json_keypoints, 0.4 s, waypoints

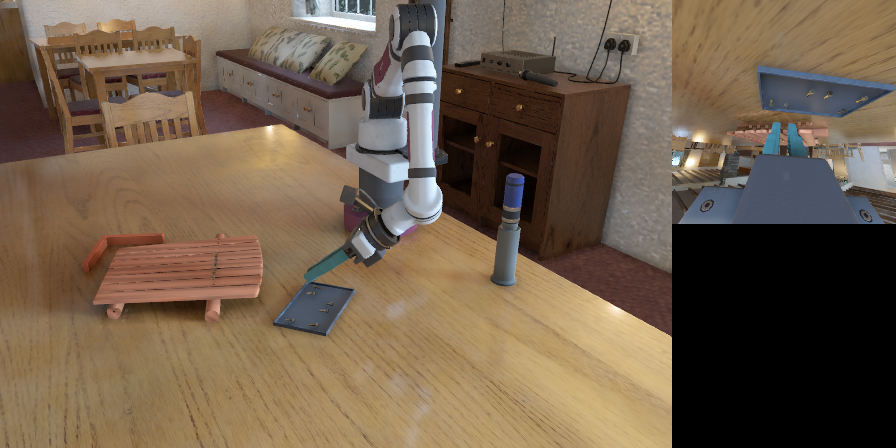R 277 214 48, 56 -53 -63, 70 72 2, 10. Camera 664 1038 550, -43 -81 -41, -88 47 -1
{"arm": {"points": [209.2, 277.8, 123.9, 266.3, 203.2, 47.7, 287.3, 224.8, 48.2]}}

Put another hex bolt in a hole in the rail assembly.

{"arm": {"points": [205.8, 283.6, 102.7, 264.3, 207.9, 28.7, 284.9, 229.8, 28.7]}}
